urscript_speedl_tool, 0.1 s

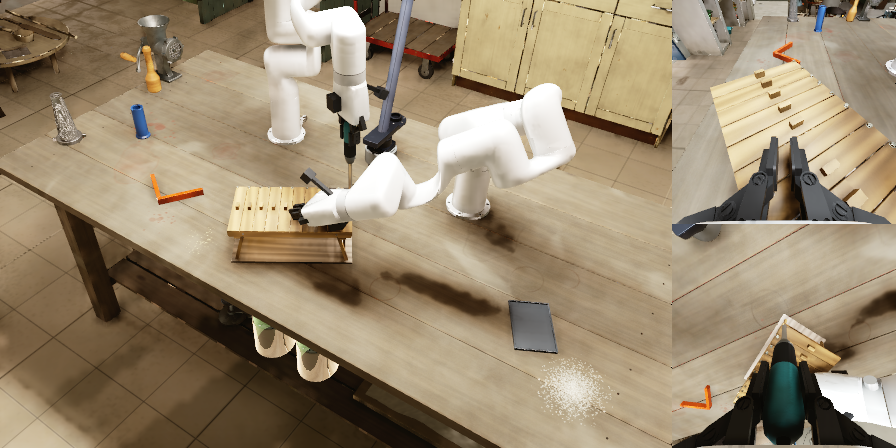R 38 833 1312, 3 100 2, 52 1 -85, 31. L -85 986 1189, -75 49 45, 51 0 86, 12. Camera 1126, 0 65 76, 100 0 0

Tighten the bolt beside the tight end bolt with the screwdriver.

speedl(in_tool([0.000, 0.000, 0.000, 0.00, 0.00, 0.00]), a=5) # right
rq_move(254) # right
speedl(in_tool([0.000, 0.000, 0.000, 0.00, 0.00, 0.00]), a=5) # left
rq_move(220) # left
